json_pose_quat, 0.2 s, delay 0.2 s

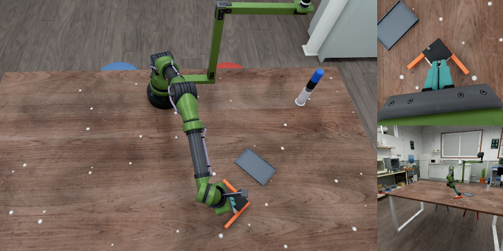R 544 235 81, -8 48 -87, 99 17 0, 6. Camera 773 56 1013, -51 4 -86, 4 100 2
{"arm": {"position": [0.544, 0.235, 0.081], "rotation": [0.191, -0.624, -0.741, -0.161], "gripper": 0.006}}

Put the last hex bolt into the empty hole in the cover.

{"arm": {"position": [0.545, 0.235, 0.078]}}
